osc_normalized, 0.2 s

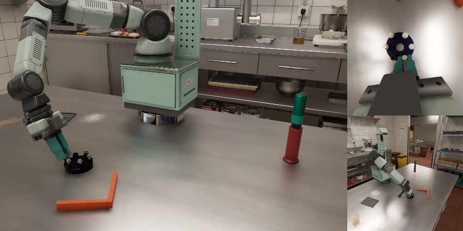R 490 -73 40, -6 42 -90, 100 7 -3, 13. Camera 1084 568 480, -84 -40 -36, -42 91 0

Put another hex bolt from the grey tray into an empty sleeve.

[0.000, 0.000, 0.000, 0.000, 0.000, 0.000, 0.35]
